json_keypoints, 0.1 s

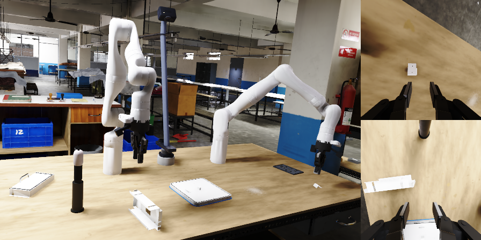R 419 -332 201, 0 0 -100, -100 1 0, 47. L 540 605 94, 11 -26 -96, 36 -89 28, 36. Camera 1456 -725 551, -86 47 -18, 47 88 8
{"right": {"points": [419.7, -332.6, 321.0, 452.8, -332.2, 200.9, 386.2, -331.8, 201.1]}, "left": {"points": [526.8, 636.5, 209.2, 550.1, 580.1, 102.2, 529.9, 630.1, 86.2]}}

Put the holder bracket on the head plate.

{"right": {"points": [419.8, -332.6, 321.1, 452.9, -332.2, 201.0, 386.3, -331.8, 201.1]}, "left": {"points": [529.1, 653.4, 191.9, 553.7, 594.1, 86.1, 531.3, 648.2, 68.2]}}
